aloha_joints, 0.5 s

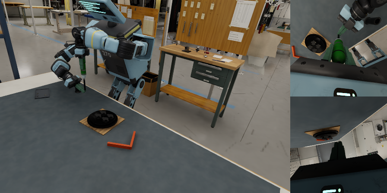R joints 77 24 -71 92 106 -51 120, 440 71 872, -21 85 -48, -97 -24 0, 0. L joints 124 27 -84 106 102 -98 27, 440 81 1052, -1 1 -100, -81 -59 0, 33. Torso joints 427. Base. Camera 1126 1044 1466, -74 -49 -47, -59 80 10
[2.165, 0.465, -1.469, 1.855, 1.772, -1.702, 0.477, 0.30, 1.342, 0.427, -1.242, 1.606, 1.853, -0.889, 2.089, 0.00, 0.427, 0.000, 0.000, 0.000]

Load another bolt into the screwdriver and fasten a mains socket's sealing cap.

[2.172, 0.467, -1.486, 1.852, 1.776, -1.687, 0.861, 0.00, 1.337, 0.425, -1.241, 1.601, 1.857, -0.890, 2.081, 0.00, 0.429, 0.000, 0.000, 0.000]
